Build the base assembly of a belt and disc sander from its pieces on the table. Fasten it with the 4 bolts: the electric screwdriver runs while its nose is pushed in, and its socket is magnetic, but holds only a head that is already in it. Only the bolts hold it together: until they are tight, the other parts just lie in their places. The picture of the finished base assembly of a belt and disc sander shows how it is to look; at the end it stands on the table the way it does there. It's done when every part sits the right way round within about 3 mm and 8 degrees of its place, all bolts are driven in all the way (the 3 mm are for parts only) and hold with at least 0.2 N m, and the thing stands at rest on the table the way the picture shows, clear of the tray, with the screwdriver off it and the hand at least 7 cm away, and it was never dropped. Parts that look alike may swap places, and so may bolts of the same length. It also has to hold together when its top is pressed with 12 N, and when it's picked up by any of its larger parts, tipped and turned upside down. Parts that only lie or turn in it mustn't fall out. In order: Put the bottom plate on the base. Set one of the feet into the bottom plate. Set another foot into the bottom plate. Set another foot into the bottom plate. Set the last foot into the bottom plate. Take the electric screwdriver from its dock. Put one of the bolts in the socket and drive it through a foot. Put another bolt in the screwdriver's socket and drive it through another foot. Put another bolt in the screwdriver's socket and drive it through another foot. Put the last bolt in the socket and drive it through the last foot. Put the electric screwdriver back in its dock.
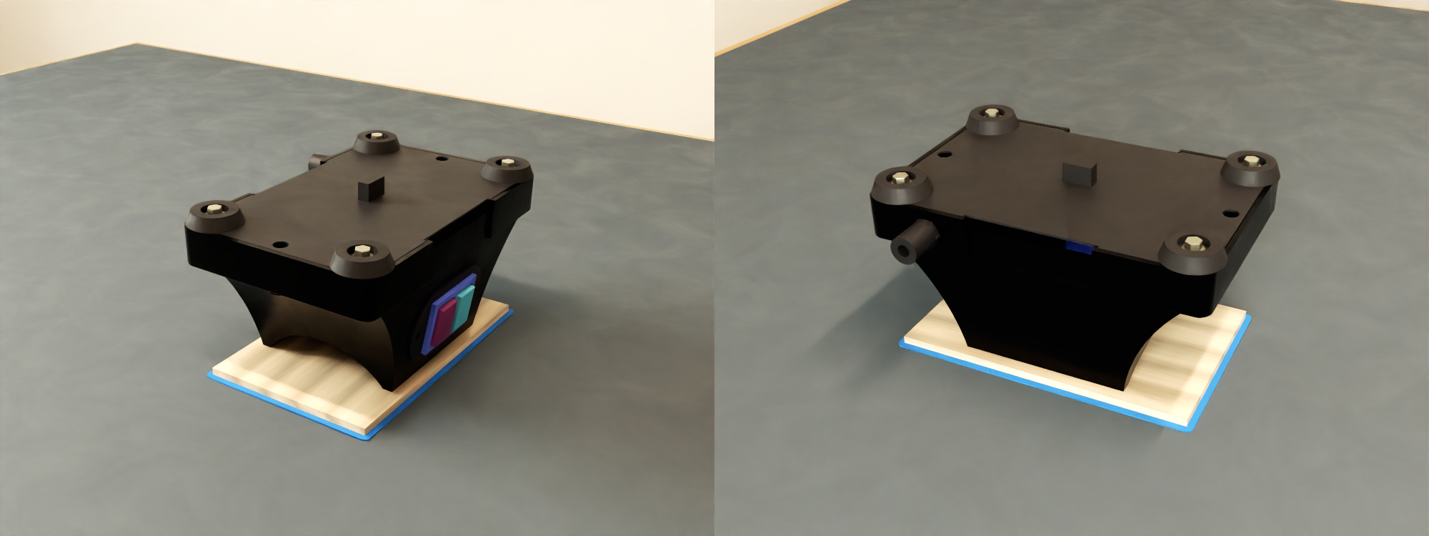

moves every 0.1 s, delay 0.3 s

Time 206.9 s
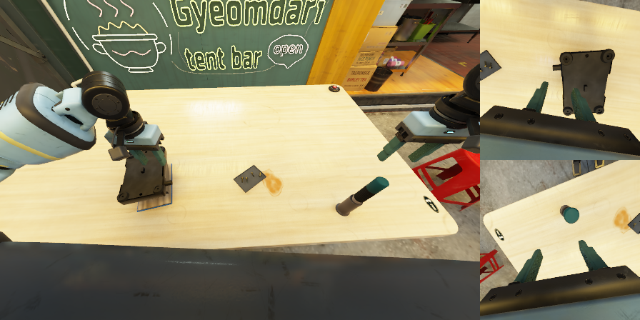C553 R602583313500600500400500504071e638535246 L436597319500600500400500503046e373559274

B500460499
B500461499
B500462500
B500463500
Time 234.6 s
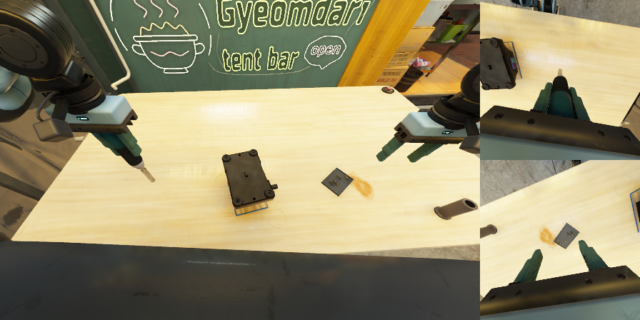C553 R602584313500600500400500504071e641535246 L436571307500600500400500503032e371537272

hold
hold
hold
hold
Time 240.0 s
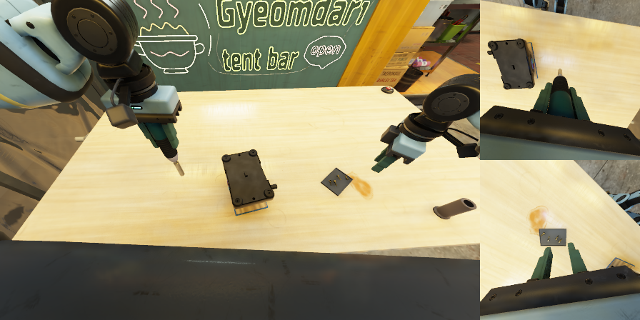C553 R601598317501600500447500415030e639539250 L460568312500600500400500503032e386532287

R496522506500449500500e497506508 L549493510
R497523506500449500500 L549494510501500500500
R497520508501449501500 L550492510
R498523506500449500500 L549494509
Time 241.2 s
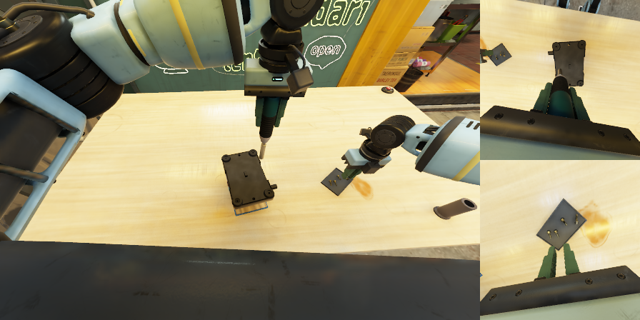C553 R597628325500600500599500513015e633548261 L517562322500600500400500503032e444523302

R500512500 L500499500
R500505500
hold
hold
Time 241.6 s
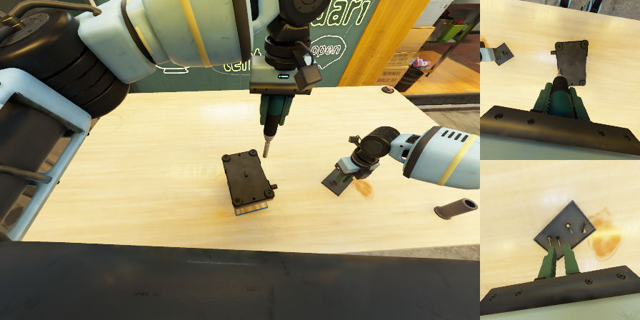C553 R597636326500600501599500516015e631551263 L519561322500600500400500503032e446523302

hold
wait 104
R500500500500500500494
R500504499
R499512499499499501500
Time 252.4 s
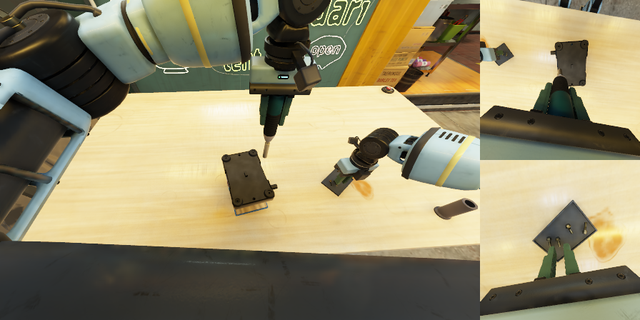C553 R597636326500600501599500516015e631551263 L518561322500600500400500503032e446523302

R499515499
R500512500500500500500
R500508500
R500505500
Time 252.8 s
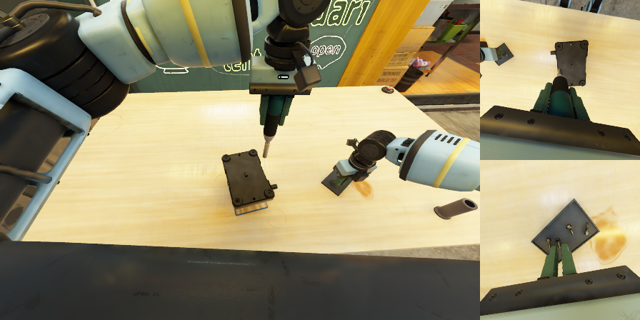C553 R597640325499600500599501516009e630553264 L518561322500600500400500503032e446523302

R500503500
R500501500500500500491
hold
hold
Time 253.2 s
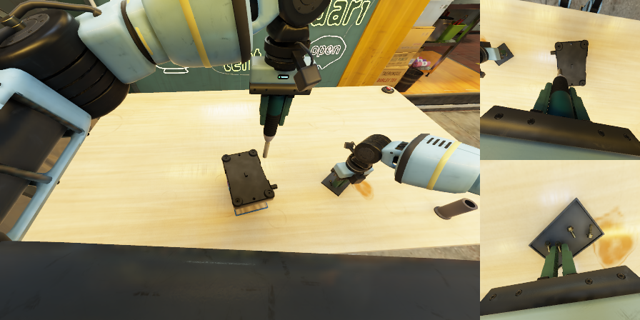C553 R597643325500600500599500516009e630554265 L518561322500600500400500503032e446523302

hold
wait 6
Re502525488
hold
hold
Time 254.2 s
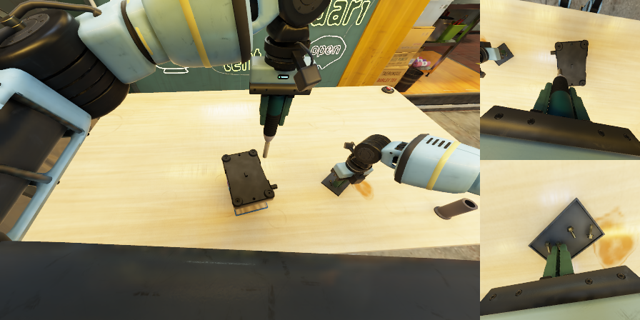C553 R597643325500600500599500516004e630554265 L518561322500600500400500503032e446523302

hold
hold
hold
R500500500
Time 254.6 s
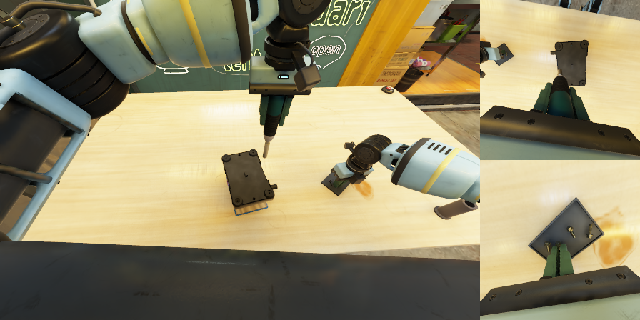C553 R597643325500600500599500516004e630561262 L518561322500600500400500503032e445523302

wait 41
R499498500
R497489500
R494480499500501500500
R489479499500507502500
R484482499500516505500
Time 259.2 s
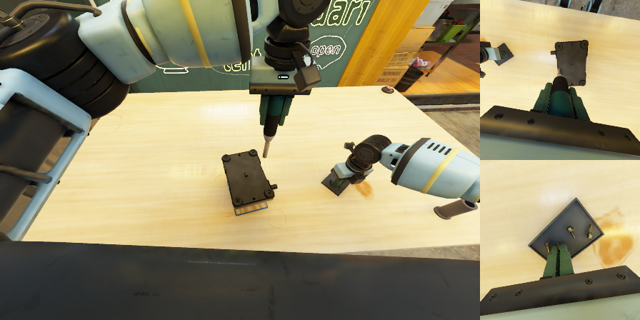C553 R597643325500600500599500516004e630561262 L518561322500600500400500503032e446523302

R482486499498529508500
R481489499497540511500
R480491498495544512500
R479490498493545513500e503499496
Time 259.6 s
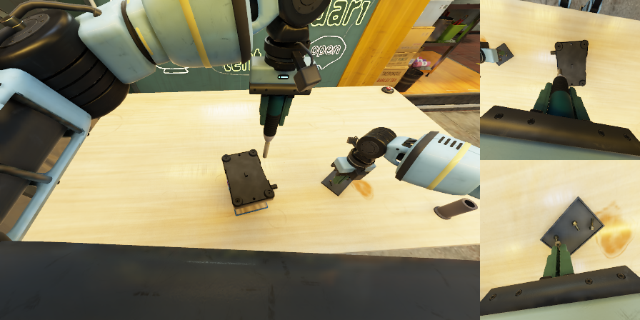C553 R591634325495600501600505499004e631559261 L518561322500600500400500503032e446523302

R478490499490545513500
R479490499488544513500
R479492499486544513500
R479491500484543513500e501500498
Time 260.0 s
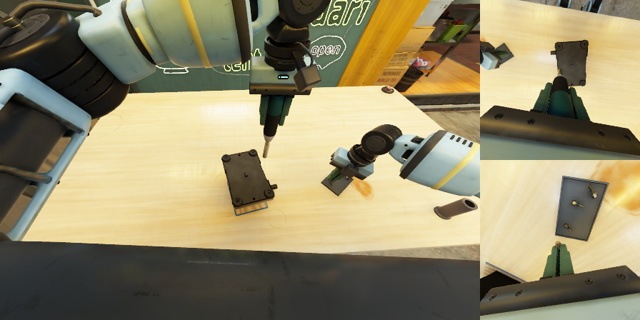C553 R583630324477597501576519438004e632559259 L518561322500600500400500503032e445523302

R479491499482542513500
R479491499481541513500
R479491499478540513500
R480490499476539514500
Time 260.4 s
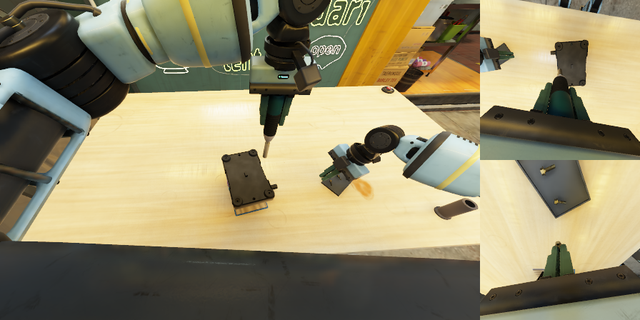C553 R574626324462592501527512405004e633559258 L518561322500600500400500503032e445523302

R480490499475538514500e501500499
R480490498473537513500
R480489498471535513500
R479490498469534514500
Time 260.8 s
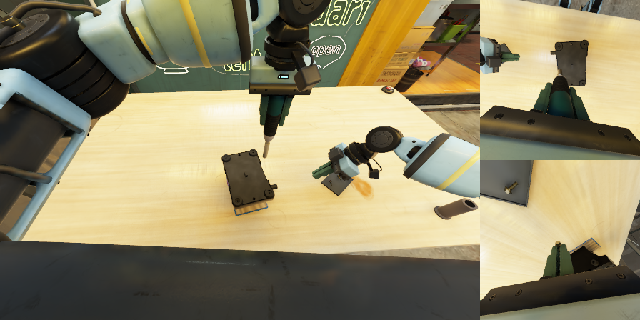C553 R565622324445583501468481407004e633561258 L518561322500600500400500503032e446523302

R479490499468532514500
R480489499467531514500
R480489498465529514500e499501501
R480490498464527514500
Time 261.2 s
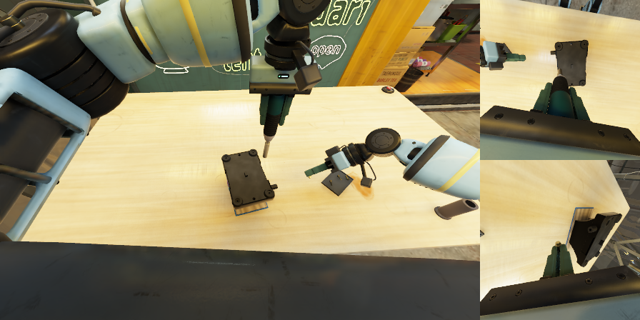C553 R556618323430572502437440452004e633561257 L518561322500600500400500503032e446523302

R481489498462525514500
R481489498461524514500
R481488498460522514500e498502503
R481488498460520514500 Le499496499
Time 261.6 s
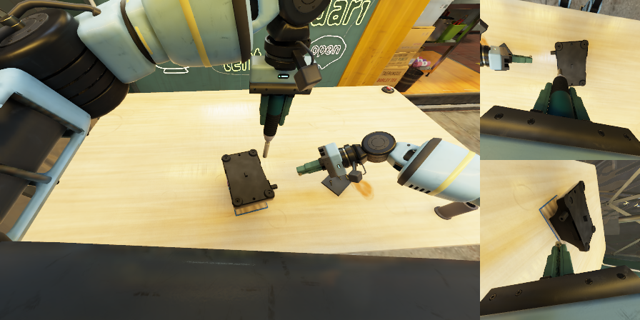C553 R547612322416555502448419525004e632563258 L518561322500600500400500503032e446523302

R481488498459517514500e494517498
R480489498458515514500e491531494
R480492498458514514500e490533494
R480491499461511513500e489529496
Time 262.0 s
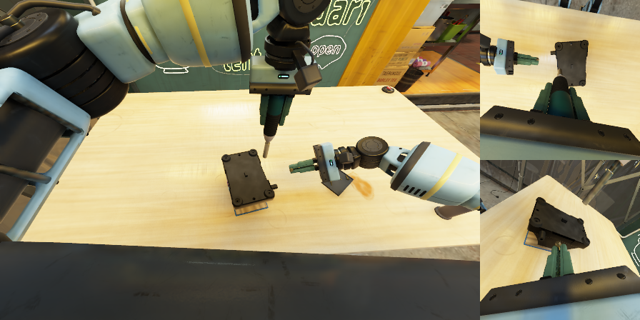C553 R539608322408540503476439575004e631564259 L518561322500600500400500503032e445522302

R479491500476506508500
R478493500
R478495500
R478497500500500500500
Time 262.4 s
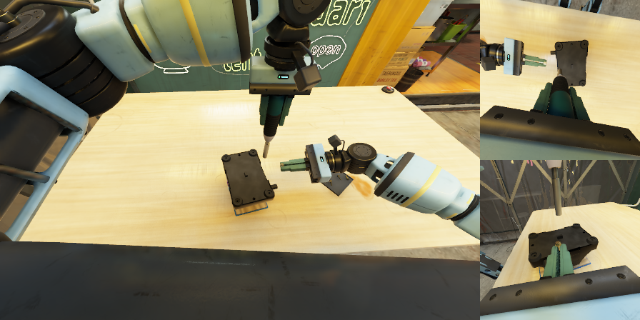C553 R531604321402522503501492600004e627576257 L518561322500600500400500503032e445522302

R481498500
R485498500
R492499501
hold
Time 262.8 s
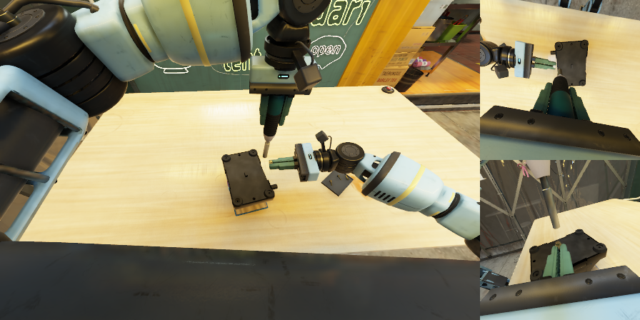C553 R522602321402520503503500600004e623578260 L518561322500600500400500503032e445522302

hold
hold
hold
hold
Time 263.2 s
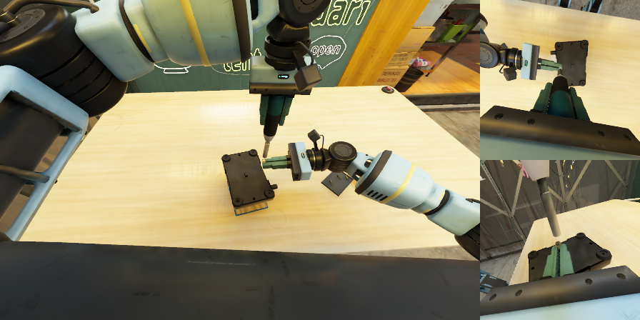C553 R517601322402520503503500600004e621579262 L518561322500600500400500503032e445522302

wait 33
L500501500
L500504499
L499506498
L499505498
L500504499
L500502499
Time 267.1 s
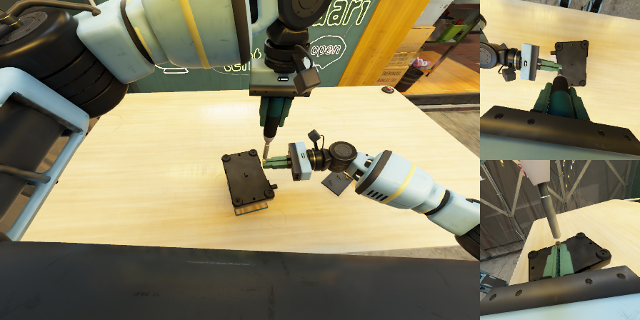C553 R517601322402520503503499600004e622579262 L518562322500600500400500503032e445522302

L500501500
L500501500
L500502500
L500502499
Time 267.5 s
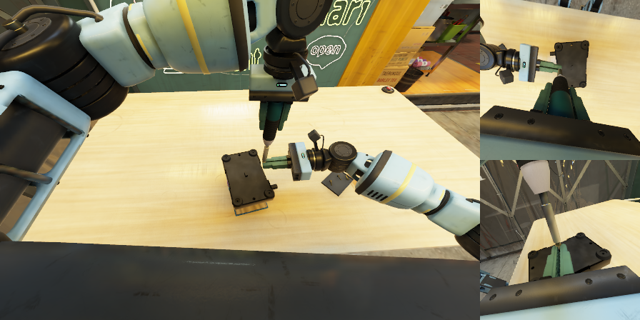C553 R517601322402520503503499600004e622579262 L518564322500600500400500503032e445524302

L500503500
L500503500
L500504500
L500505500
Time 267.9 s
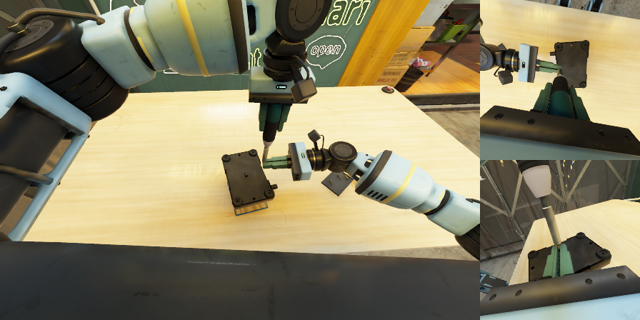C553 R517601322402520503503500600004e622579262 L518565322500600500400500503032e445524302

hold
hold
hold
hold
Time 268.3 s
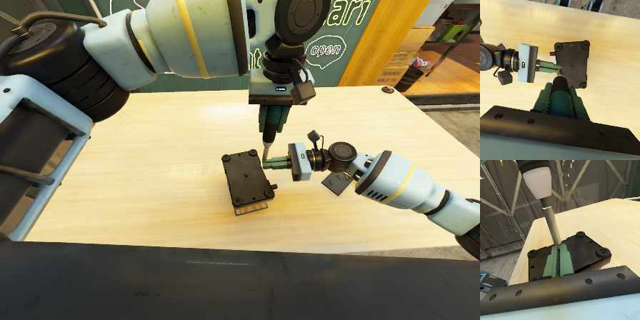C553 R517602322402521503503500600004e622579262 L518566322500600500400500503032e444525302

hold
hold
hold
hold
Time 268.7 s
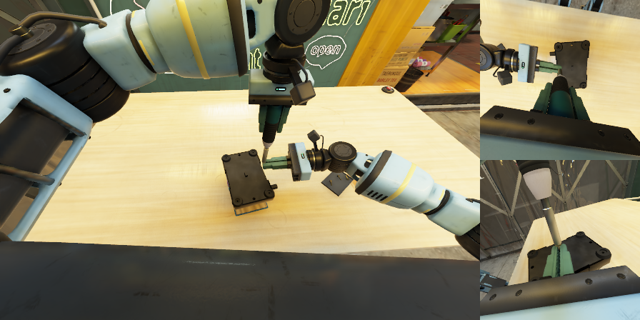C553 R517601322402520503503499600004e622579262 L518566322500600500400500503032e444525302

hold
Le510545505
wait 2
R500497500
hold
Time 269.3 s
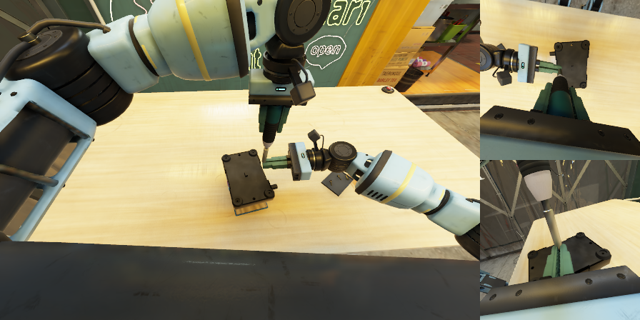C553 R517601322402520503503499600004e622579263 L518566322500600501400500504032e446531303

hold
L500502500
hold
hold
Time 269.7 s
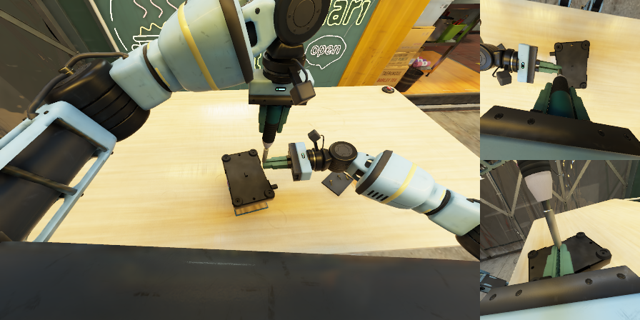C553 R517601321402520503503499600004e622579262 L518566322500600500400500503032e447536304

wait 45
R500499500500500501518
hold
R500500500500500500500
hold
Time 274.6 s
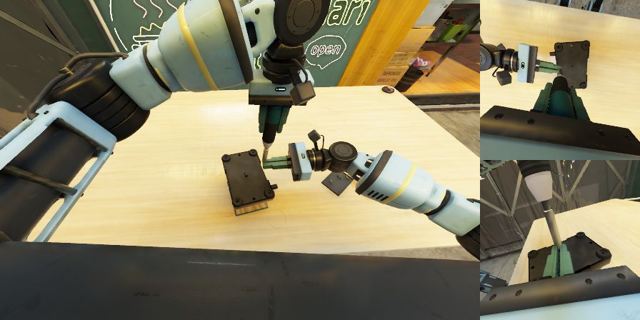C553 R517601321402520503503500600004e622579262 L518566321500600500400500503032e447536304

hold
R508499499
R519497499
R529497499
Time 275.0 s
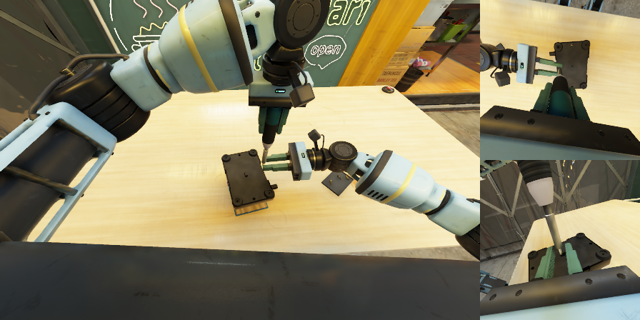C553 R517601322402520503503499600022e622579262 L518567321500600500400500503032e447536304

R533500500500500500493
R530504500509498497500
R523506501522494493500
R519508501533490489500 L495500495e493497500
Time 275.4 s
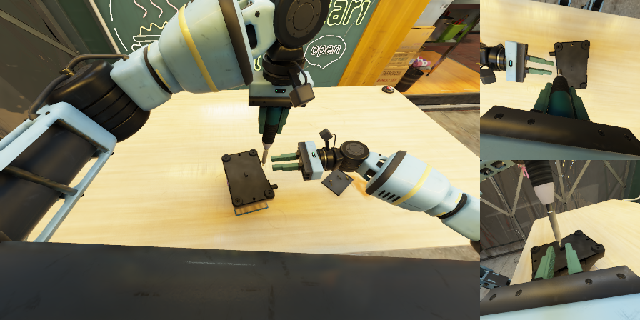C553 R526600321402520503503499600022e625577259 L518567322500600500400500503032e447536304

R518509501540487487500 L489502487e483494501
R518509501542485486500 L481504477e472488501
R517511500542483485500 L474506467500500500500e464482499
R517508501542480485500 L472505464e464482497
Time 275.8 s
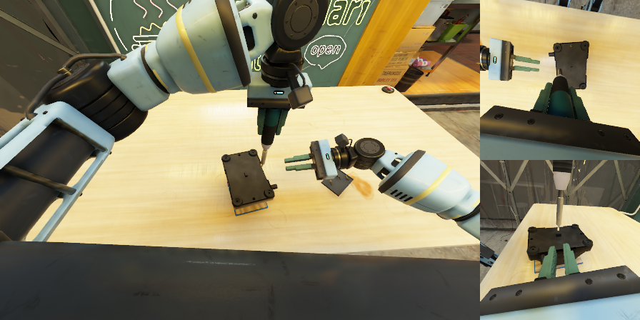C553 R536603322405530502491464593015e628576255 L517568320500600500400500503032e446536304

R518510501540478485500 L473508466
R519512502538476486500 L478509474
R519510502537474486500e503495502 L483508482
R518510501536472486500 L488507487e488503499
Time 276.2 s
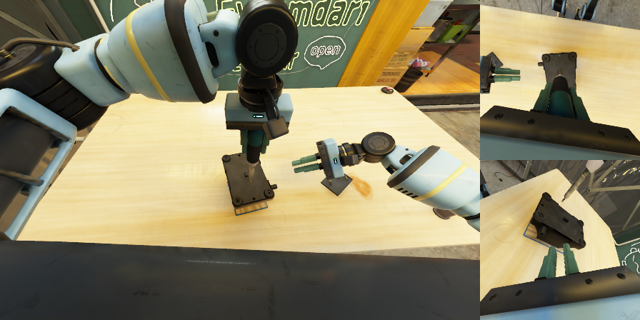C553 R545608323414551502454421541015e630574254 L505572306501600501400501503032e429531304

R518510501535471485500 L491508489
R518508502534469486500 L494507492
R518510501532467486500 L496510494
R517510501530466486500 L499507498
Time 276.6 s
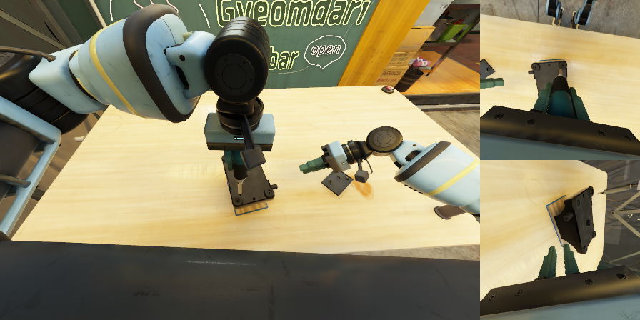C553 R552612323424565501435426483015e631572254 L500575299500600501400500503032e424533303

R518510501528465486500 L500503499
R519509502527463486500e500494505 L500500500
R519509502525461486500
R519508502523460486500
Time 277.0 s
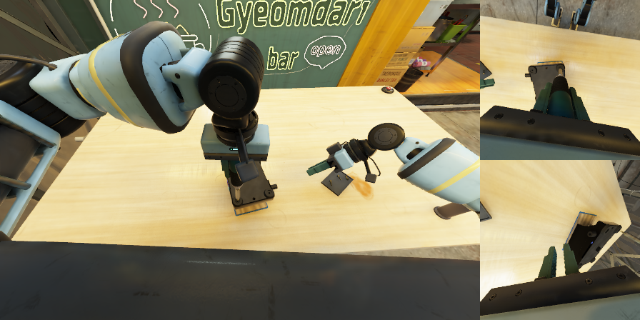C553 R561617323441581502451466419015e631570255 L499578297500600501400500503032e422534303

R519508502521459486500
R520508501519458486500
R520508501517458486500
R519509501514457486500e499494505
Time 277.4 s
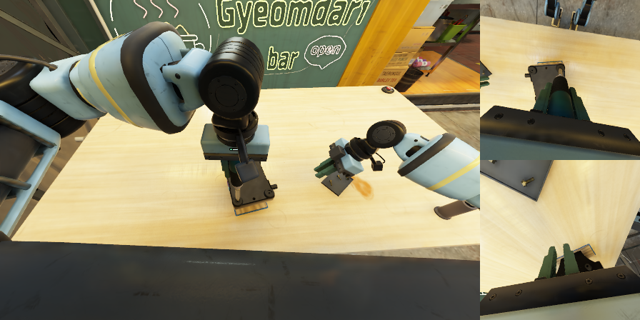C553 R568620324456590502496500400015e631569256 L498578297500600501400500503032e422534303

R519509502512456486500
R520509502510455487500
R519510501508454487500
R519510501506454487500
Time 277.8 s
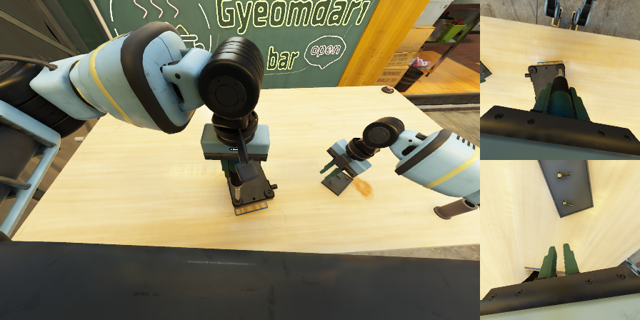C553 R577624325475597501558516420015e630567258 L498578297500600501400500503032e422535303

R519510501504455487500
R519513501502466490500
R518517501501484495500
R514519500500496498500
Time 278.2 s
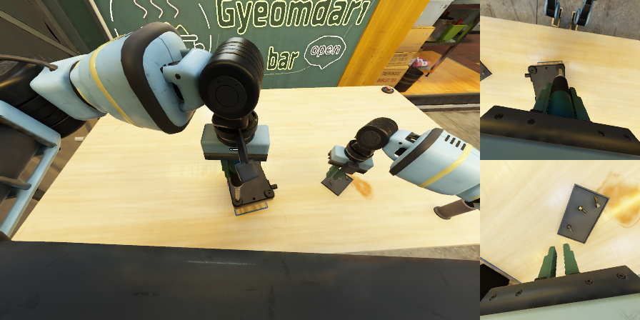C553 R585628326493600501597507477015e630566260 L498578297500600501400500503032e422535303

R507516501
R501511501
R500505500
hold
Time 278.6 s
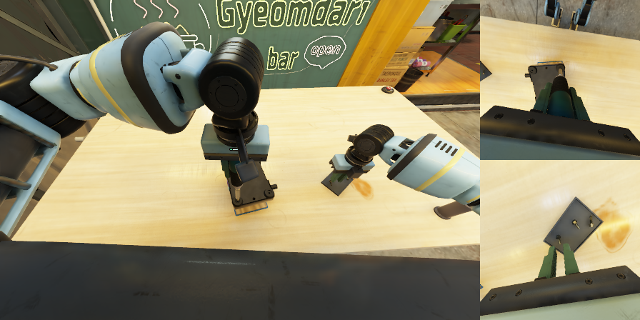C553 R592635326501600501600499500015e629567260 L498578297500600501400500503032e422535303

hold
hold
hold
hold
hold
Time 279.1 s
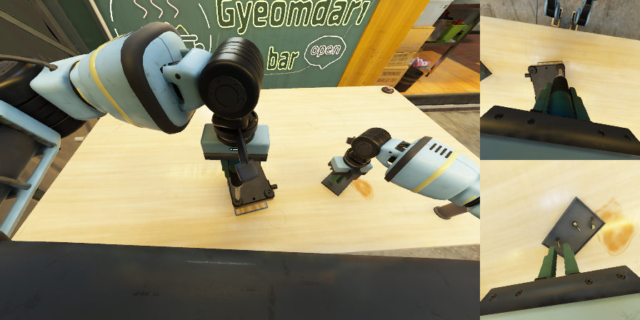C553 R592637326501600501600499500015e629568260 L498578297500600501400500503032e422535303

hold
hold
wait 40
L499502500
L499504500
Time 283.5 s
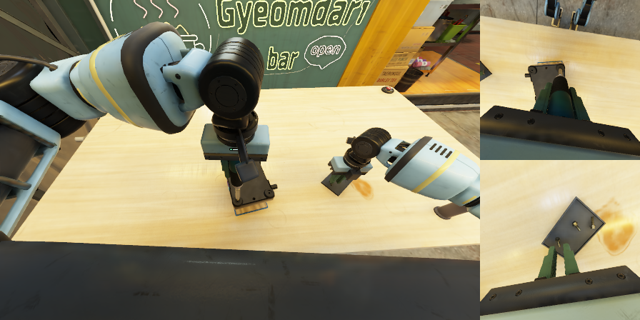C553 R592637326501600501600499500015e629568260 L498578297500600501400500503032e422535303

L499504499
L500502500
L500501500
L500501500
hold
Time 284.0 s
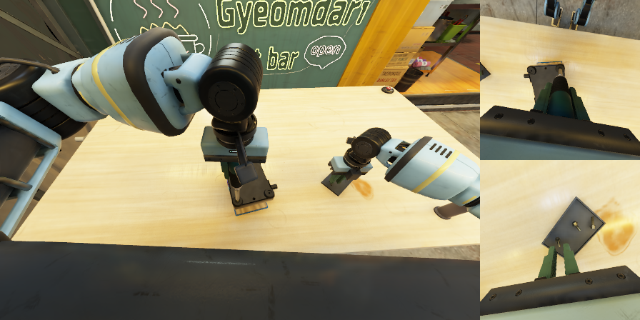C553 R592637326501600501600499500015e629568260 L498580297500600501400500503032e422535303

L500500500
L500500500
hold
L499500500
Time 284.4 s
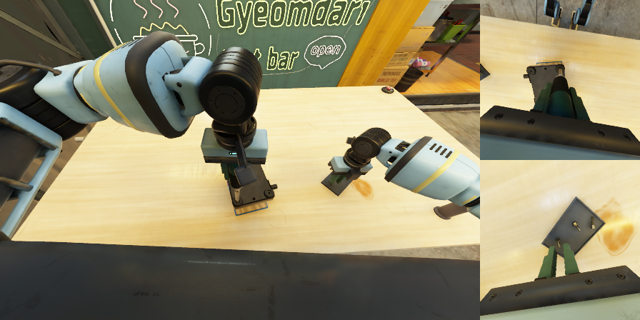C553 R592637326501600501600499500015e629568260 L498581297500600501400500503032e422536303

hold
L500500500
hold
L500501499
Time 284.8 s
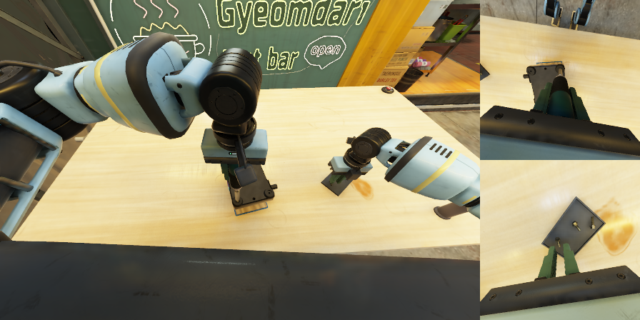C553 R592637326501600501600499500015e629568260 L498581297500600501400500503032e421536303

L500501499
L500501500
hold
L500500500
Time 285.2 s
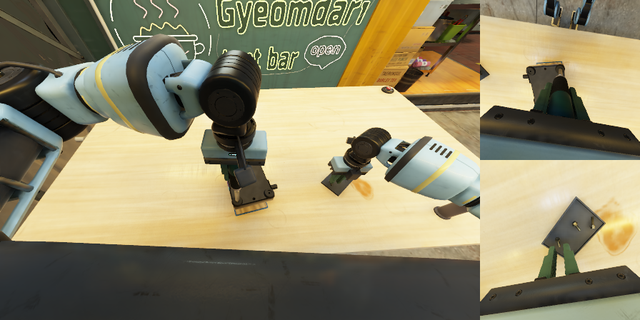C553 R592637326501600501600499500015e629568260 L498582297500600501400500503032e421537303

L500500500
hold
hold
hold
hold
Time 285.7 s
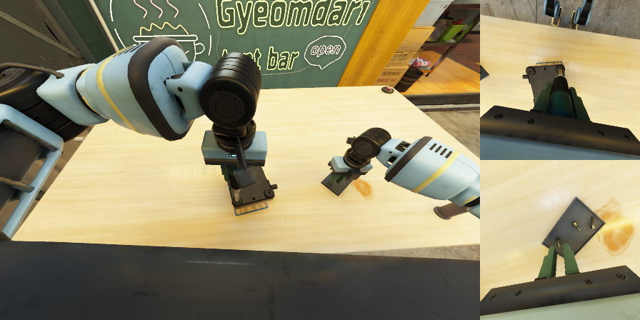C553 R592637326501600501600499500015e629568260 L498582297500600501400500503032e421537303

Le506532502
Re501497501
L500502500
L500498500
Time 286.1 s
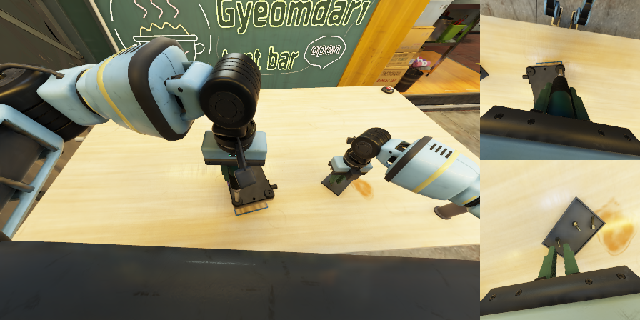C553 R592637326501600501600499500015e629568260 L498582297500600501400500503032e421537303

hold
hold
hold
hold
